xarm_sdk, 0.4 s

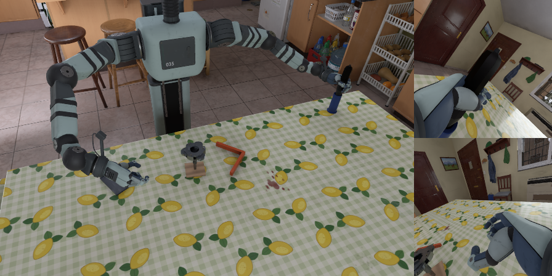R 588 -240 192, -24 85 -47, 96 27 0, 29, tips 13 11 91, 13 68 92, 5 36 62, -8 34 55. L 365 699 165, 87 -49 0, -49 -87 -1, 0, tips 13 -49 97, 18 -42 103, 3 -41 102, -10 -38 100. Base. Camera 1211 -265 882, -69 25 -68, 34 94 1
right.set_servo_cartesian([587.7, -240.0, 191.9, -179.9, -62.1, 105.5])
right.set_gripper_position(303)
right.move_thumb(12.7, 11.0, 90.8)
right.move_index(12.8, 68.1, 91.7)
right.move_middle(5.3, 36.4, 62.4)
right.move_ring(-8.3, 34.0, 55.0)
left.set_servo_cartesian([364.9, 698.8, 164.7, -82.4, -89.2, -126.7])
left.set_gripper_position(0)
left.move_thumb(12.5, -48.9, 97.1)
left.move_index(18.0, -42.3, 103.0)
left.move_middle(3.3, -41.1, 102.3)
left.move_ring(-9.9, -37.5, 100.0)
base.move(0.0, 0.0, 0.0)

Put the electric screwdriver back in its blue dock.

right.set_servo_cartesian([587.7, -240.2, 191.7, -179.9, -62.2, 105.5])
right.set_gripper_position(305)
right.move_thumb(12.7, 10.8, 90.8)
right.move_index(12.6, 68.4, 91.7)
right.move_middle(5.3, 36.6, 62.6)
right.move_ring(-8.3, 34.0, 55.1)
left.set_servo_cartesian([364.7, 698.8, 161.7, -98.1, -88.9, -111.1])
left.move_thumb(25.5, -66.0, 85.1)
left.move_index(16.4, -27.0, 94.8)
left.move_middle(3.8, -37.2, 100.0)
left.move_ring(-9.7, -36.7, 99.7)
base.move(-0.1, -0.2, 0.0)
